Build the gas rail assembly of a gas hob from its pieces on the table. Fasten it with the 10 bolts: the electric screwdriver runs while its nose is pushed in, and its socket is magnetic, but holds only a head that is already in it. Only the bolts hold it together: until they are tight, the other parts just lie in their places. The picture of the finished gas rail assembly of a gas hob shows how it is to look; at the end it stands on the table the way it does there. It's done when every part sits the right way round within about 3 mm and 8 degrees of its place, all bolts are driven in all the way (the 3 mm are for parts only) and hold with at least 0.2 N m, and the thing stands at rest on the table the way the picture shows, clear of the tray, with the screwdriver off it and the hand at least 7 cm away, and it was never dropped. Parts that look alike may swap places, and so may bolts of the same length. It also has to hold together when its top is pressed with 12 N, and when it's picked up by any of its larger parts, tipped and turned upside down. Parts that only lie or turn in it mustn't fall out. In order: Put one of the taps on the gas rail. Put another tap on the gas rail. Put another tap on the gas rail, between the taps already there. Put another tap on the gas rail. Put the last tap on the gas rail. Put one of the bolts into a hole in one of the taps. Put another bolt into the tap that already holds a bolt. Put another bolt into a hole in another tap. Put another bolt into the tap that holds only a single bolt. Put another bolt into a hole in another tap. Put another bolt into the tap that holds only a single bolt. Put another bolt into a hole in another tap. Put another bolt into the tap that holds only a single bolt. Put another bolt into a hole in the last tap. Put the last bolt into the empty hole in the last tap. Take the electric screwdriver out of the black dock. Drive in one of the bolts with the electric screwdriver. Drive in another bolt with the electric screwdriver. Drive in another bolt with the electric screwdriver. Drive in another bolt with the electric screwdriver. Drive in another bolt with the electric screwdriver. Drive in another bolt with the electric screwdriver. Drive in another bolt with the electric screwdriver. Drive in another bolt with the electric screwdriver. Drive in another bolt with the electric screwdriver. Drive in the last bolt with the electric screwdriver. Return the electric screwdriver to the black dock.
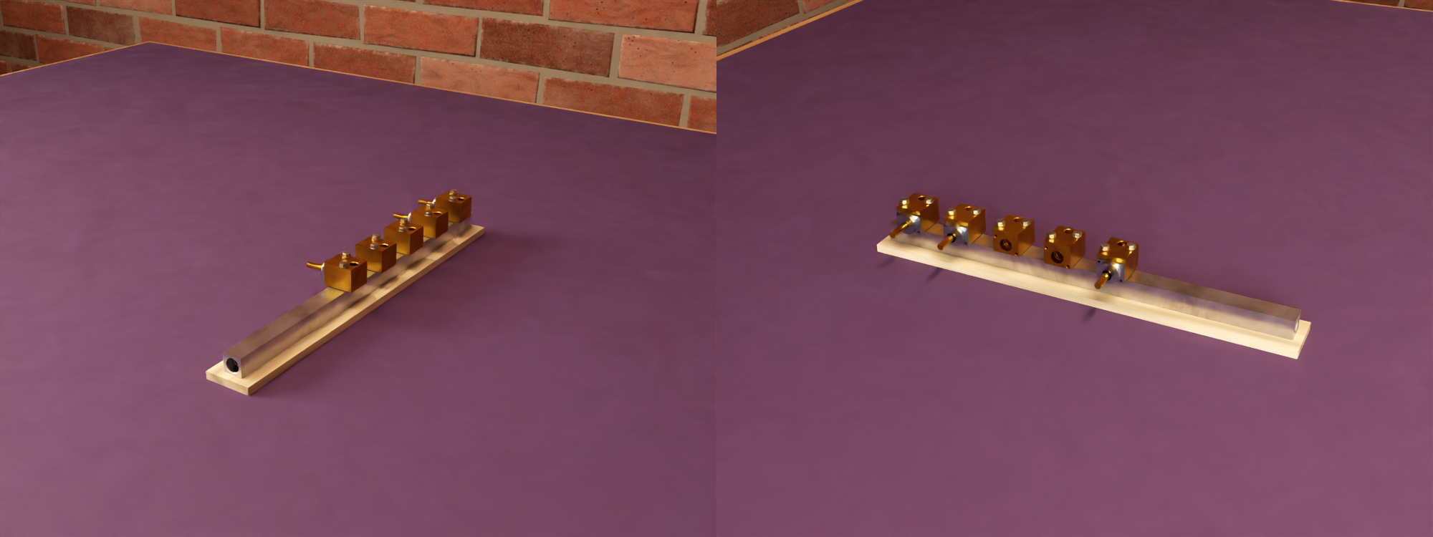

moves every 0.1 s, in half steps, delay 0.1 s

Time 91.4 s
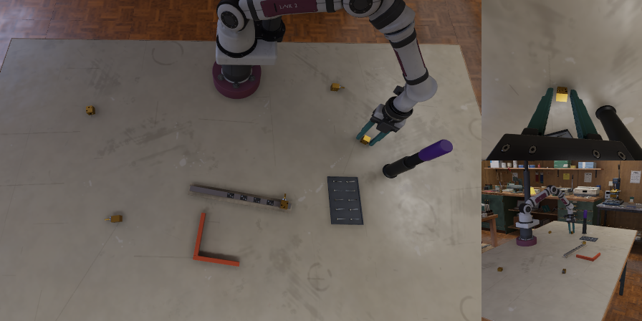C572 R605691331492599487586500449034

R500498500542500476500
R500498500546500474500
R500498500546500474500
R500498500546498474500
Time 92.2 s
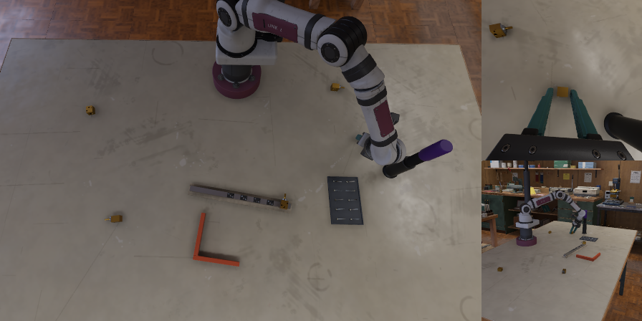C572 R605690332528582549586501450034

R500496500544500472500
R500498500543500473500
R501500502536500478500
R500500503527500486500
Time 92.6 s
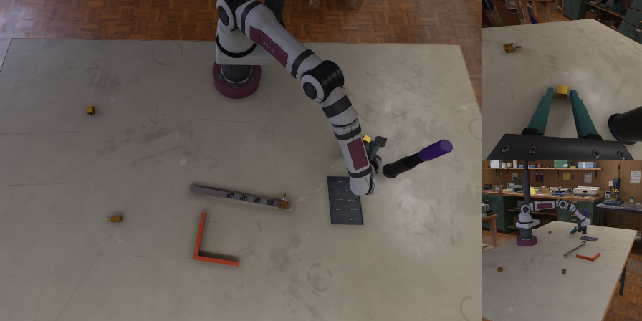C572 R606689332542556572587500450034

R498500501517500492500
hold
hold
hold
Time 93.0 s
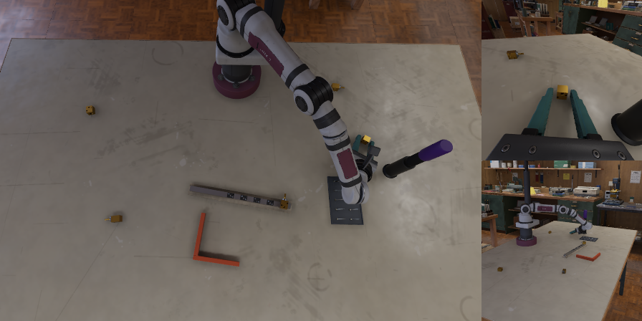C572 R606689332544546577587500450034

hold
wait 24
R500500500500500500466
hold
hold
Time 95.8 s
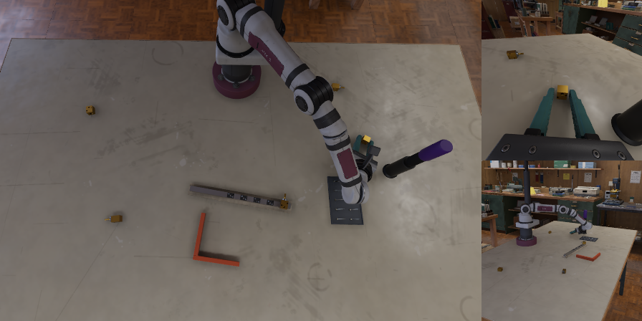C572 R606689332544546577587500450023

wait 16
R500498500
R500494500
R495478497501502502500
R487460493501504504500
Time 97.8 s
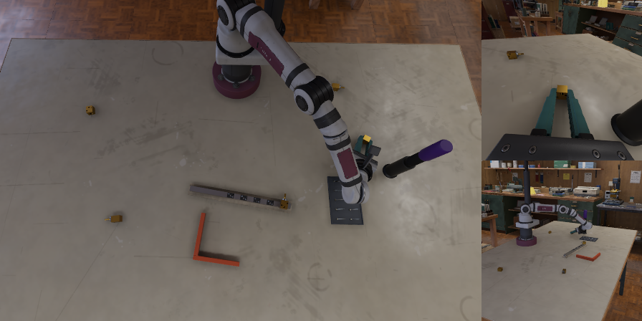C572 R606689332544546577587500450020

R468454482506514513500
R447462473511526527500
R440472466515534534500
R441482468515536537500
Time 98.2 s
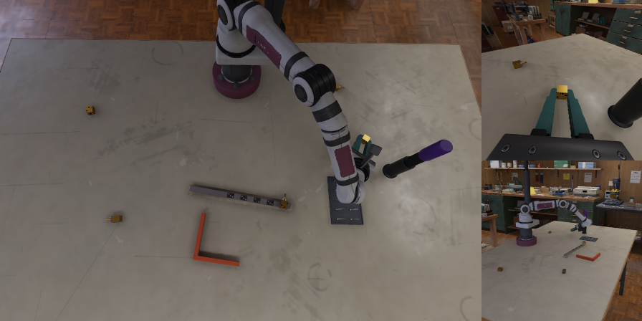C572 R599680329549548573579511440020

R442490470515536537500
R442492470515538537500
R442494467513538538500
R442496467514538540500
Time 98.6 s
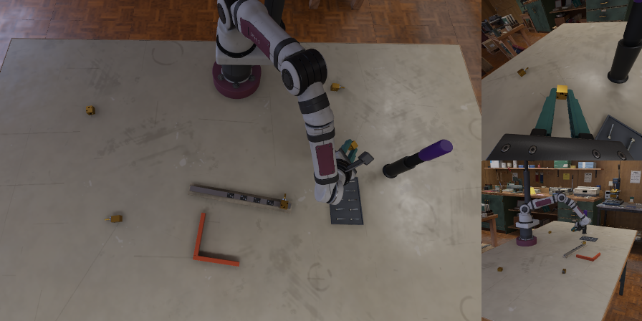C572 R587678322554554564554536424020

R444496468516538539500
R444496468515538537500
R444496468513538538500
R442496470513538538500
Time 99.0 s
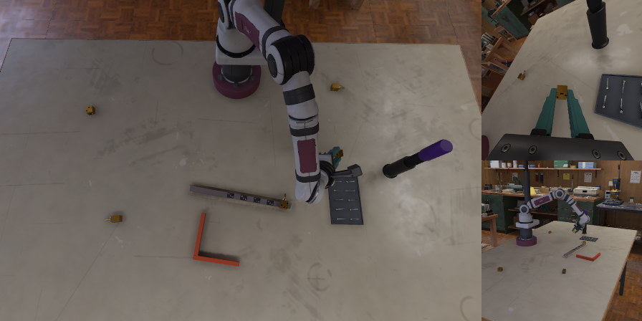C572 R574677315555563555518555418020

R442496470513538538500
R444496468515538537500
R445496467515538537500
R445498467513538538500
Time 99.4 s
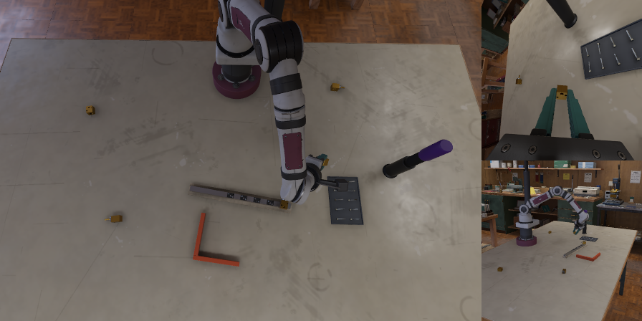C572 R562676309551573546479563425020

R442496467513538538500
R444496468513538538500
R444496468514540540500
R442496467514540540500
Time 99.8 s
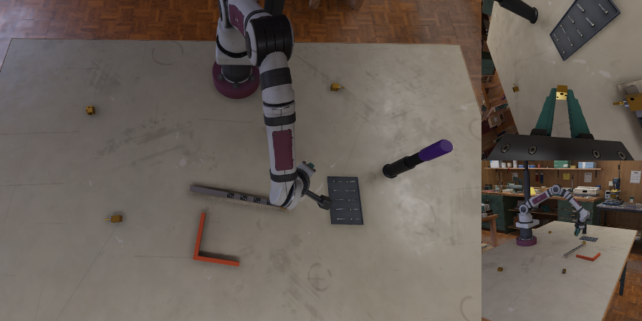C572 R549675302542581541443559442020

R442496467513538538500
R444496468513538538500
R445498470513538538500
R443500471513540538500
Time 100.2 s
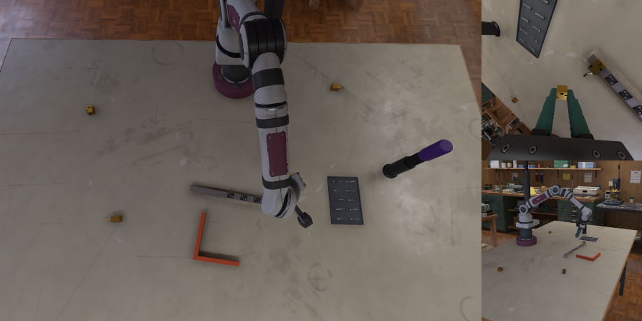C572 R537674295530587539416543468020

R442502470513540538500
R442504467515538537500
R438510465513536536500
R434518466512534534500
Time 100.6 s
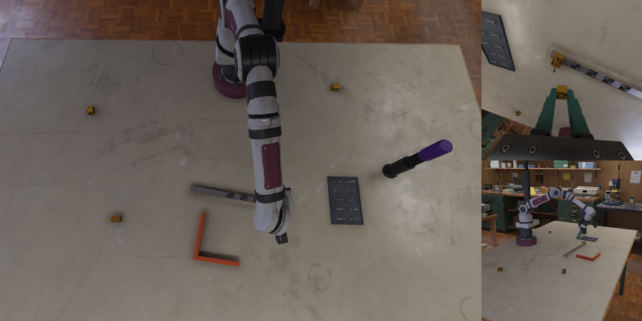C572 R525674289517589542402520498020

R446530471509526527500
R465542479504514515500
R484538490
R493524495500502503500
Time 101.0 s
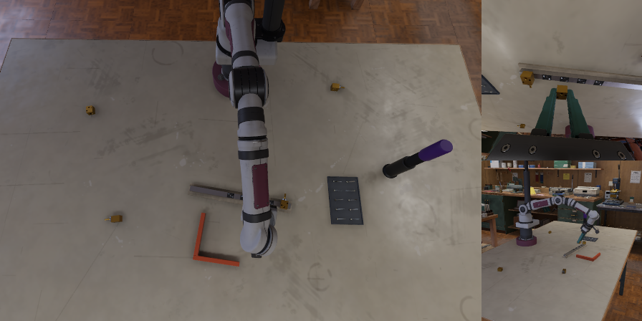C572 R514680283509589546402501518020

hold
R502504499
hold
R500500500
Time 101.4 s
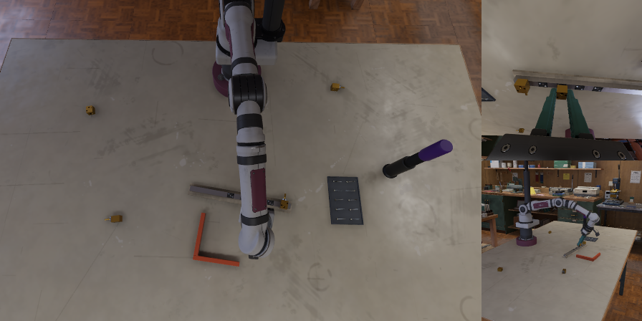C572 R513683283508589545402500519020

hold
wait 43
R502504499
R503506497
R502506499
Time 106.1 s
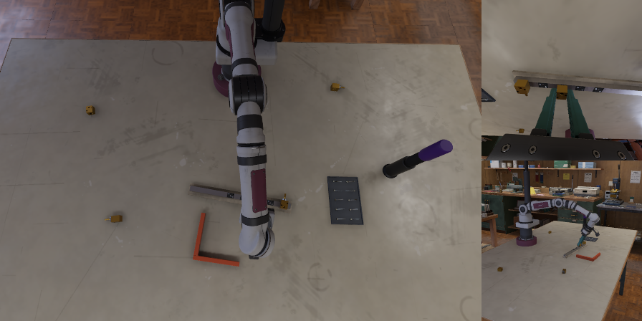C572 R513683283508589546402500518020

R500506500
R500506500
R502506499
hold
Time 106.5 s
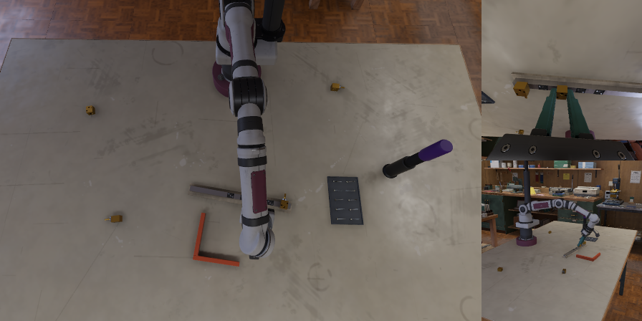C572 R513685283508589545402500518020

hold
hold
R500502500
hold
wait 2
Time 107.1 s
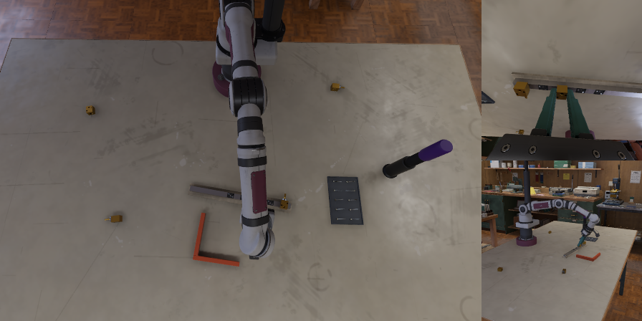C572 R513685283508589545402500518020

hold
hold
hold
R500504500500500500514
R500504500500500500508
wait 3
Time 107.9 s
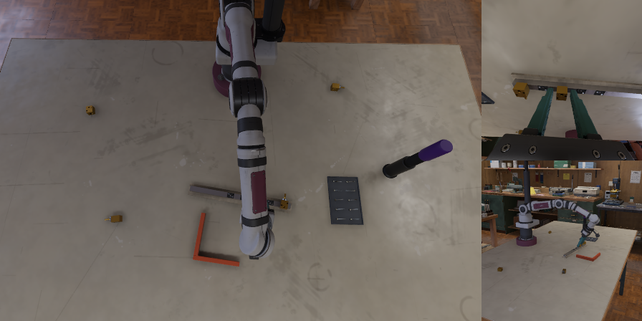C572 R513685283508589545402500518031

hold
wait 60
R500496500
R500494500
R501476502
